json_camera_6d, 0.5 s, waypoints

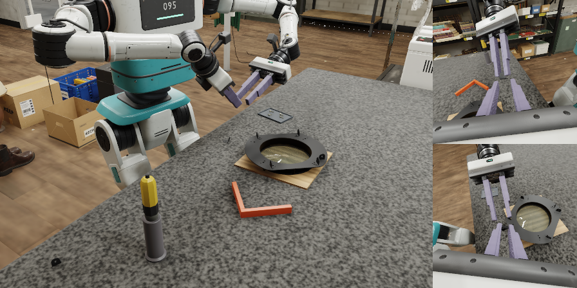R 53 -128 1126, 44 41 80, 52 61 -60, 17. L 83 -140 1164, -62 67 -41, -75 -34 57, 31. Base. Camera 1400, 0 -87 -49
{"right": {"position": [0.053, -0.128, 1.126], "rotation": [0.734, -0.677, -0.057, 0.515, 0.609, -0.603], "gripper": 0.017}, "left": {"position": [0.083, -0.140, 1.164], "rotation": [-0.247, -0.658, -0.711, -0.748, -0.337, 0.572], "gripper": 0.031}, "base": [0.000, 0.000, 0.000]}

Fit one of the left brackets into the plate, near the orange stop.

{"right": {"position": [0.030, -0.117, 1.106], "rotation": [0.750, -0.652, -0.108, 0.451, 0.624, -0.638], "gripper": 0.015}, "left": {"position": [0.062, -0.127, 1.141], "rotation": [-0.269, -0.671, -0.691, -0.691, -0.366, 0.624], "gripper": 0.031}, "base": [0.000, 0.000, 0.032]}
